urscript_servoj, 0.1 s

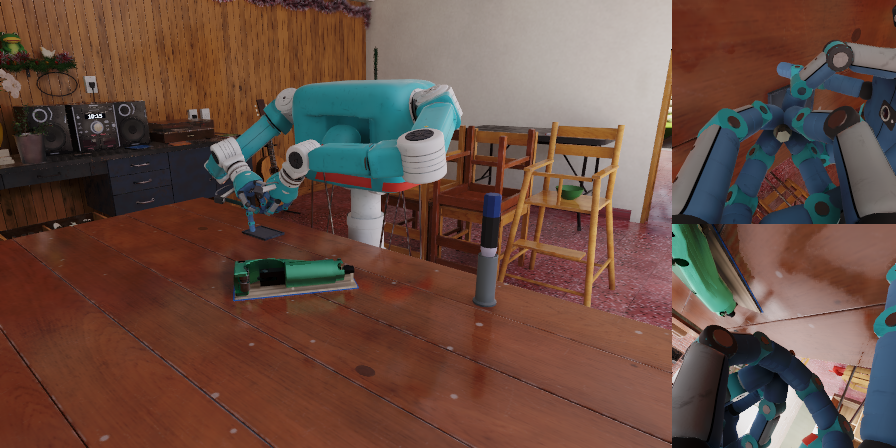R joints 39 37 -40 116 -104 70 63, 384 -42 875, 0 72 -70, -100 -1 -1, 0, tips 0 -3 110, 85 0 117, 0 4 109, -79 0 120. L joints 69 41 -72 112 -99 43 36, 382 -30 889, -1 -70 -71, 71 -50 49, 3, tips 0 9 123, 9 0 123, 0 -8 123, -6 0 123. Torso joints 407. Base. Camera 1146 902 1216, -71 -64 -30, -67 75 -2
servoj([0.6827, 0.6449, -0.7004, 2.0236, -1.8142, 1.2154, 1.1050]) # right
rq_move(255) # right
set_thumb([0.000, -0.003, 0.110]) # right
set_index([0.085, 0.000, 0.117]) # right
set_middle([0.000, 0.004, 0.109]) # right
set_ring([-0.079, 0.000, 0.120]) # right
servoj([1.2056, 0.7112, -1.2652, 1.9607, -1.7223, 0.7585, 0.6365]) # left
rq_move(249) # left
set_thumb([0.000, 0.009, 0.123]) # left
set_index([0.009, 0.000, 0.123]) # left
set_middle([0.000, -0.008, 0.123]) # left
set_ring([-0.006, 0.000, 0.123]) # left
set_torso([0.407])
set_base([0.000, 0.000, 0.0000])

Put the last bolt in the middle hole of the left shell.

servoj([0.6828, 0.6442, -0.7015, 2.0238, -1.8153, 1.2154, 1.1056]) # right
set_thumb([0.000, -0.007, 0.110]) # right
set_index([0.090, 0.000, 0.113]) # right
set_middle([0.000, 0.007, 0.109]) # right
set_ring([-0.088, 0.000, 0.114]) # right
servoj([1.2061, 0.7103, -1.2650, 1.9599, -1.7229, 0.7581, 0.6367]) # left
rq_move(255) # left
set_thumb([0.000, 0.006, 0.121]) # left
set_index([0.004, 0.000, 0.121]) # left
set_middle([0.000, -0.003, 0.121]) # left
set_ring([-0.002, 0.000, 0.120]) # left
set_base([0.000, 0.000, 0.0002])
